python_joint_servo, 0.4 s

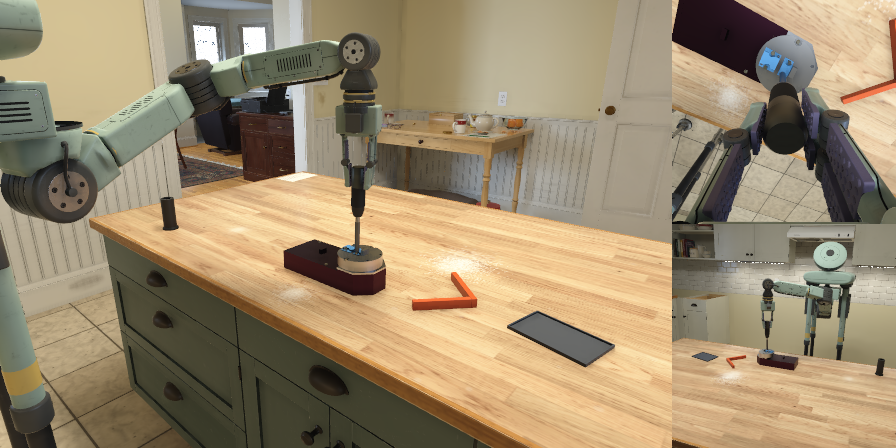R joints -14 115 86 78 66 98 -94, 719 -270 1007, 0 0 -100, 46 -89 0, 29. Torso joints 616. Base. Camera 12 -884 1222, 68 66 -32, 69 -72 -1
arm.servo_j([-0.243, 2.006, 1.509, 1.368, 1.153, 1.712, -1.649])
arm.gripper.move(0.029)
torso.move(0.616)
base.move(0.000, 0.000, 0.000)

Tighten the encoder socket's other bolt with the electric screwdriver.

arm.servo_j([-0.197, 2.003, 1.529, 1.259, 1.168, 1.738, -1.585])
arm.gripper.move(0.000)
